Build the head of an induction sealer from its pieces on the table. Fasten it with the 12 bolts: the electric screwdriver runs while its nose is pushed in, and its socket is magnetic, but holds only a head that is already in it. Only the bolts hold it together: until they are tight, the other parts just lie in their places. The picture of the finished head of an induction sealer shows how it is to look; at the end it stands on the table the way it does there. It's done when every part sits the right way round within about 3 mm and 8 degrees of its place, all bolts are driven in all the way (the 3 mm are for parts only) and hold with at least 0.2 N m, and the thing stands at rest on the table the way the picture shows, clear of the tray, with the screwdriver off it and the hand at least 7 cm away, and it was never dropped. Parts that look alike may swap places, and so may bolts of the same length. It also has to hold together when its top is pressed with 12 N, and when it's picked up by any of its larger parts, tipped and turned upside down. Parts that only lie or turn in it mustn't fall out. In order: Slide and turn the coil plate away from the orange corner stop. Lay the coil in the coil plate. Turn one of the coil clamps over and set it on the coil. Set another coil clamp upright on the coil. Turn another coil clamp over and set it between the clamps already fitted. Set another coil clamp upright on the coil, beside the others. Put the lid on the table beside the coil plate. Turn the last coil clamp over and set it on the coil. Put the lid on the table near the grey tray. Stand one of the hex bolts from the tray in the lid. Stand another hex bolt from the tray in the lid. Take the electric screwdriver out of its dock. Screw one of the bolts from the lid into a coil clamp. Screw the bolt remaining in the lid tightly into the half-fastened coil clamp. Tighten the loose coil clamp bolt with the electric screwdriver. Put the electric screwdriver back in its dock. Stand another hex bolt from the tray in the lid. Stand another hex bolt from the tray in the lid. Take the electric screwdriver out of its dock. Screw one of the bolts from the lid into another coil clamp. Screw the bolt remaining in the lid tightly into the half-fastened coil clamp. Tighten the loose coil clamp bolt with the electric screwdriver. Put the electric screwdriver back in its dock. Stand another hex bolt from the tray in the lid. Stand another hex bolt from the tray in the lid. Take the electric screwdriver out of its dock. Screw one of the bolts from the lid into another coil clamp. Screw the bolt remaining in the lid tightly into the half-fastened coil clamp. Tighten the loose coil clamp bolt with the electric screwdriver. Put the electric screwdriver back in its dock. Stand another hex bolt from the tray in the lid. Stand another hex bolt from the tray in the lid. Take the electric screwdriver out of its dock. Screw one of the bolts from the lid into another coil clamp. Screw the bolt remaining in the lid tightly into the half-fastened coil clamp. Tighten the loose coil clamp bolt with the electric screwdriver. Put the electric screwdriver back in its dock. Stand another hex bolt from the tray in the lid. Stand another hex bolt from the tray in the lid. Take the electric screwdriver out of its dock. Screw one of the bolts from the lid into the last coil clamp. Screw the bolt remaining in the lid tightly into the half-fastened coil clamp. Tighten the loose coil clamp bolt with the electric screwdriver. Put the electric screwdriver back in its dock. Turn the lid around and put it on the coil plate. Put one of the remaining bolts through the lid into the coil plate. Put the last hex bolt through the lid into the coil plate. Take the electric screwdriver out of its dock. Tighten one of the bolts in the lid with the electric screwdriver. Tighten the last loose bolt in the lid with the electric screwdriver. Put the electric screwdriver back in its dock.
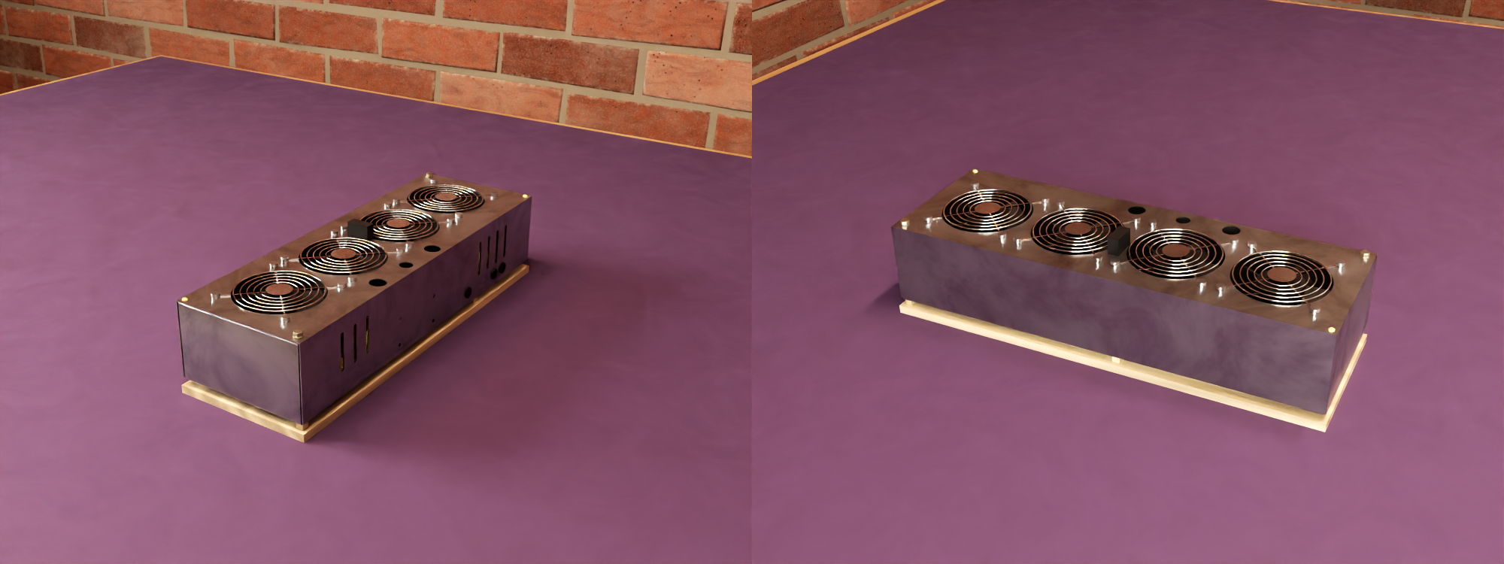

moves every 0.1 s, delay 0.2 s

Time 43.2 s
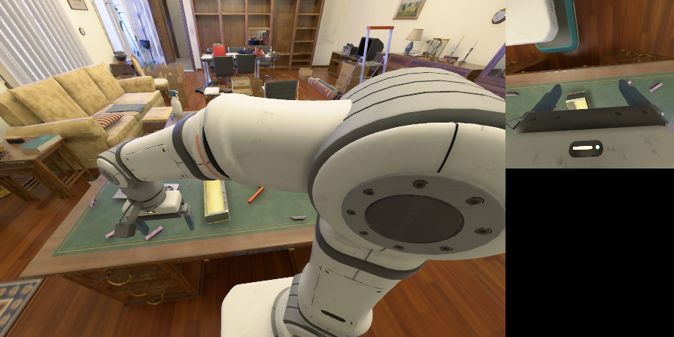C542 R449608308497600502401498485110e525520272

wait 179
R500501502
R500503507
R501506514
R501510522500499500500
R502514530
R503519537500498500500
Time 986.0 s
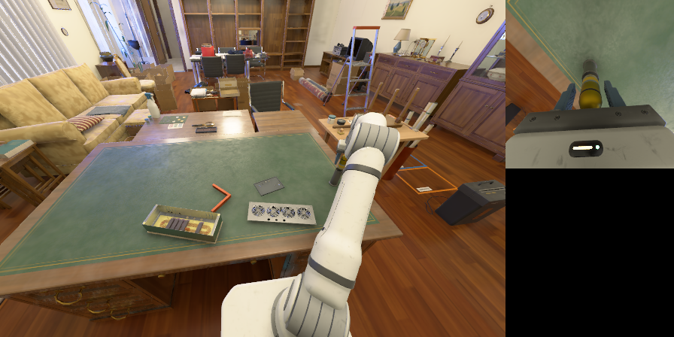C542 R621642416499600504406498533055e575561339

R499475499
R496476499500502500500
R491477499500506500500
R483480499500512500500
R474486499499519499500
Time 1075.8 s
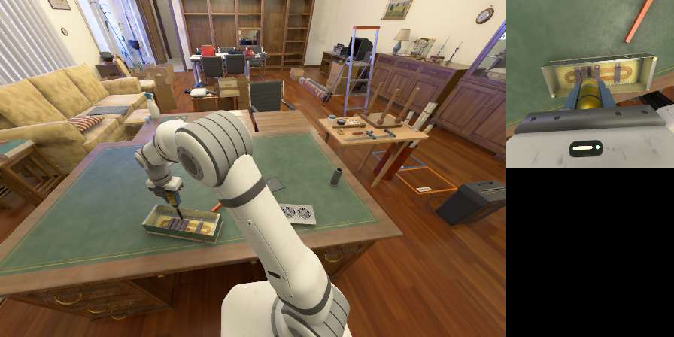C542 R419640356501600497599499486033e487540305

R500502500
R500502500
hold
R500501500
hold
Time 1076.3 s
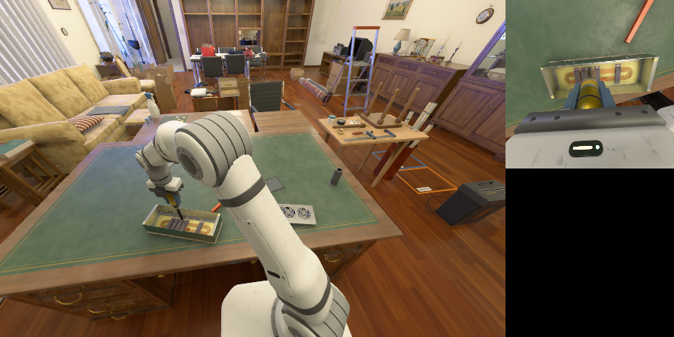C542 R419642356501600497599499486033e486541305

R500501500
hold
R500501500
hold
R500499500
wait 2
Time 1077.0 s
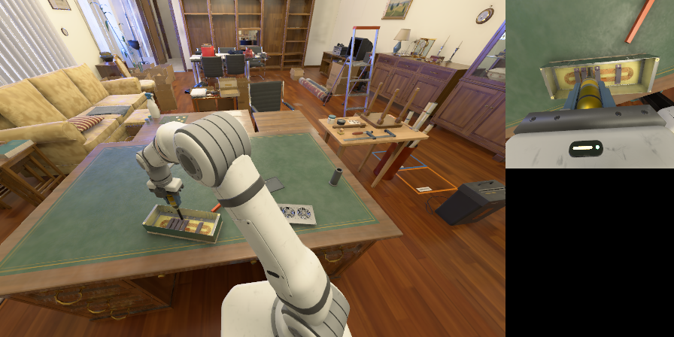C542 R418642356501600497599499486033e486541305

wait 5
R501499499
hold
R501501500
R501504500
R501506500
R500506500
hold
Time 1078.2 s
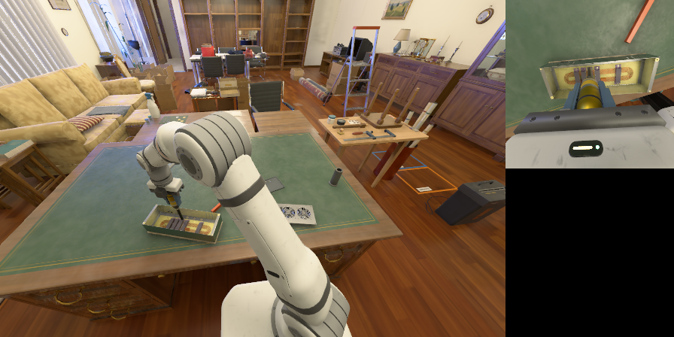C542 R419643356500600497599499486033e486541306

hold
hold
hold
hold
R501505499
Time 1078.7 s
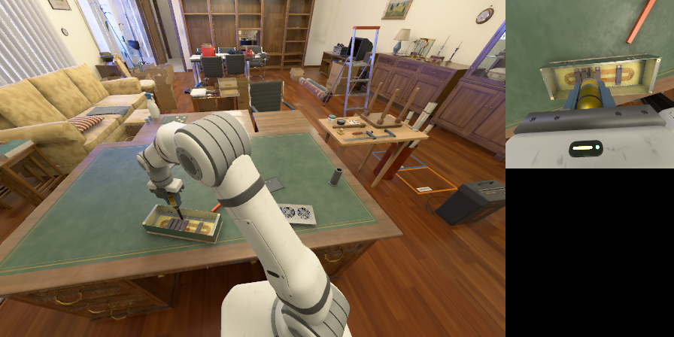C542 R418643356500600497599500486033e486541306

hold
hold
hold
hold
hold
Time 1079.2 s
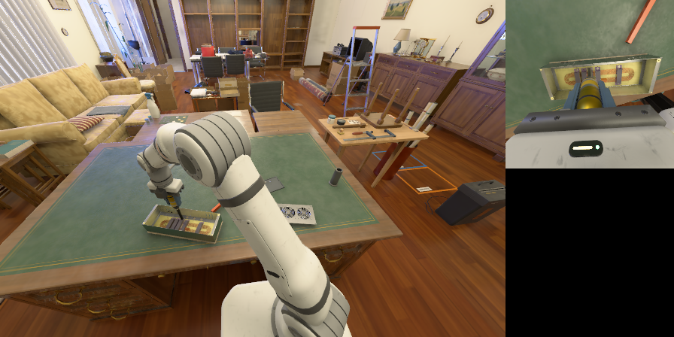C542 R418643356500600497599500486033e486541306

hold
hold
hold
hold
hold
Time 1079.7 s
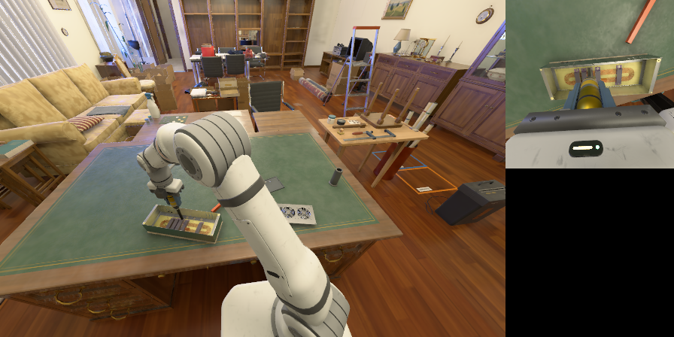C542 R418643356500600498599500486033e486541306

R501504499
R502504498
hold
hold
hold
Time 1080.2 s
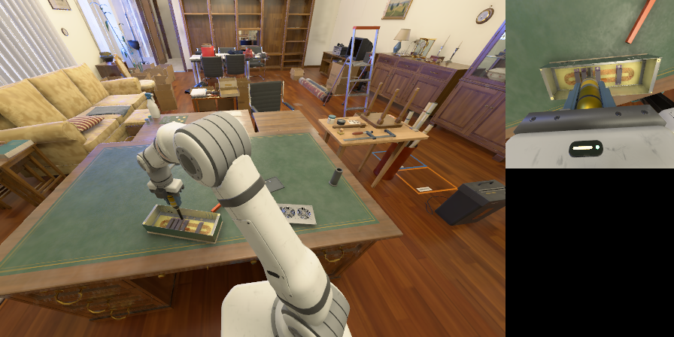C542 R419643356500600498599500486033e486541305

R502505498
hold
R502504499
R501504500
hold
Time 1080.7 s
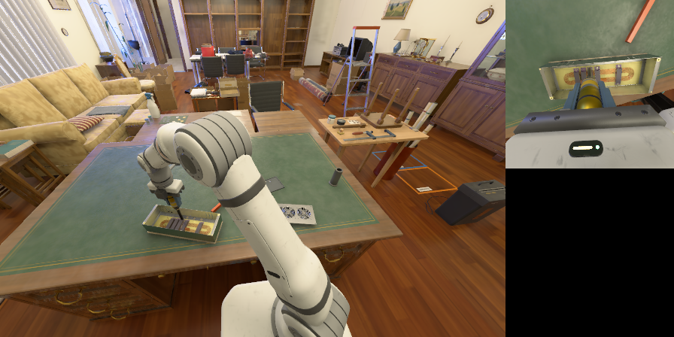C542 R419643356500600498599500486033e486541305

hold
R500504500
hold
hold
hold
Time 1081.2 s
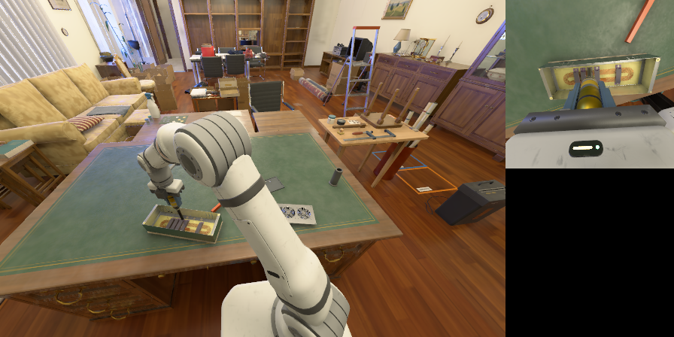C542 R419643356500600497599499486033e486541306

R500503499
R501503499
hold
hold
hold
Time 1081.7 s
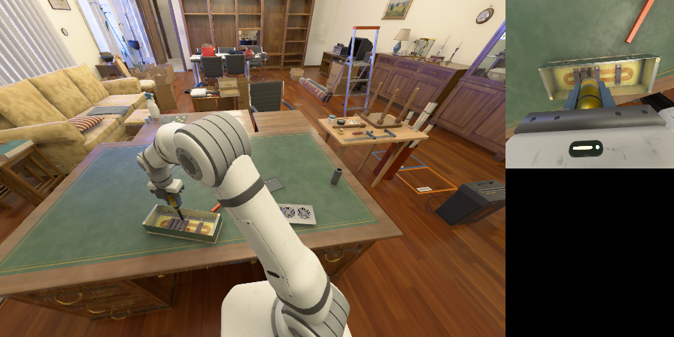C542 R419643356500600497599499486033e486541305

hold
hold
hold
hold
hold
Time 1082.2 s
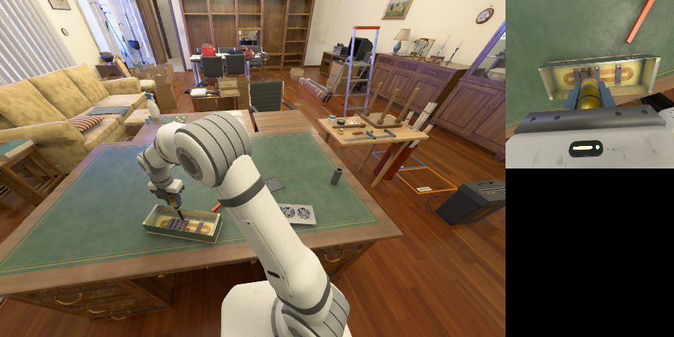C542 R419644356500600497599499486033e486541305

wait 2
R500501499
R500499499
R500498499
R501497499
R501496499
R501495500
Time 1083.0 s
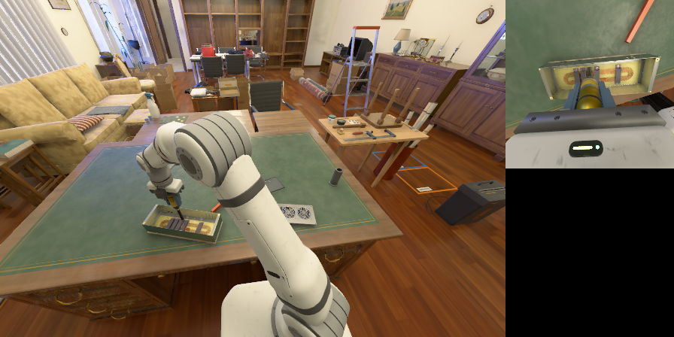C542 R419643355501600497599499486033e486541305

hold
hold
hold
R500499499
hold
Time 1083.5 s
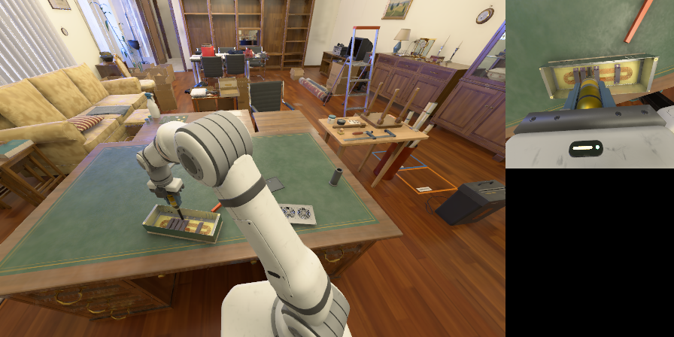C542 R419642355501600497599499486033e487540305

hold
hold
R500497500
R501494500
R501489499
R500484499
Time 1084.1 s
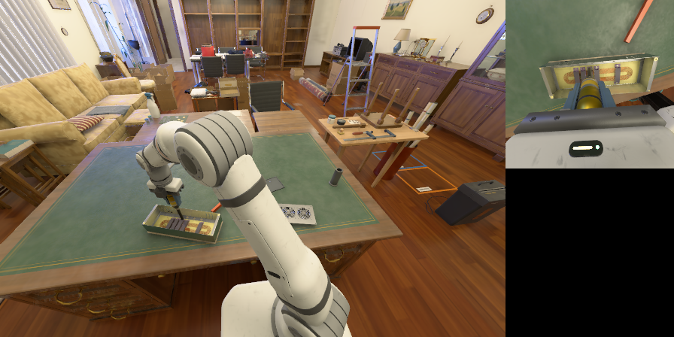C542 R419642355501600497599499486033e487540305

R500479500
R501475500
R507474502500501500500
R515476504500503500500
R525481508500505500500
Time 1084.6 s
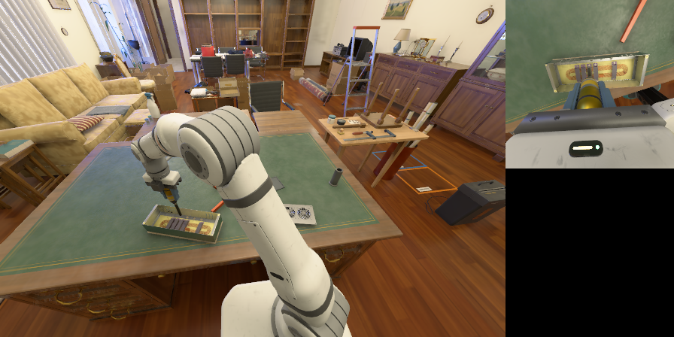C542 R420632355501600497599499486033e489538303

R534486512500507500500
R541491514500509500500
R546494514500510500500
R548498513500510499500
R549501513500510499500
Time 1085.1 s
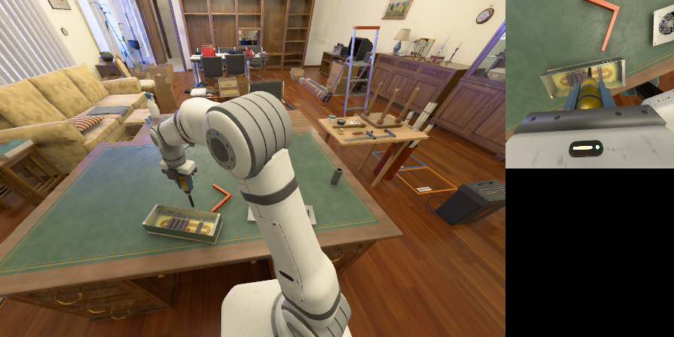C542 R437624361500600497597499474033e500532301

R549504513500510500500
R549505513500510500500
R548507514500510499500
R547509515500510499500
R547511514500510499500
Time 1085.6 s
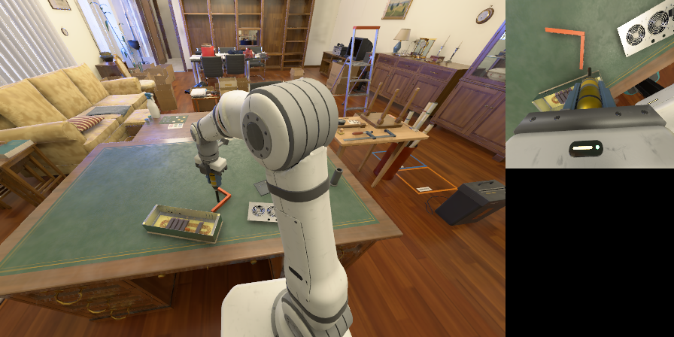C542 R466626371499600497589499454033e514527300

R546512512500510500500
R542513510501509500500
R536513509501508499500
R527510507500506499500
R518507505500504500500
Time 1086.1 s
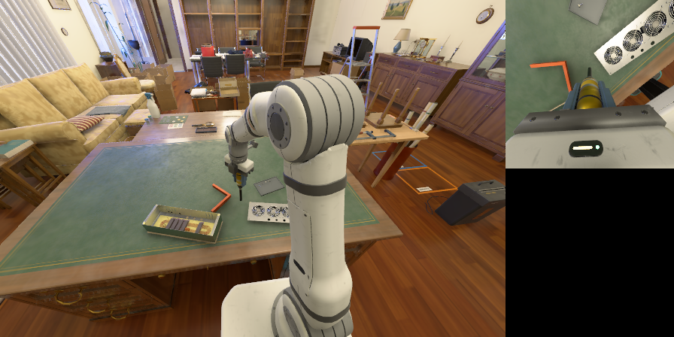C542 R489634378499600497580499439033e521527303

R510504502500502500500
R504501500
hold
hold
hold
hold
